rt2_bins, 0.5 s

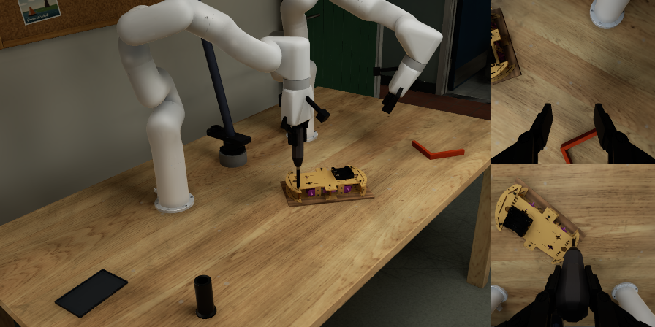R 361 -83 222, 0 1 -100, -3 -100 -1, 33. L 400 381 190, -39 -22 -89, -49 87 0, 60. Camera 1227 -1187 815, -63 64 -44, 73 68 -6

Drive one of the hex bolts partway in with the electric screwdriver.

0 127 128 126 128 128 128 255 128 128 128 128 128 128 84
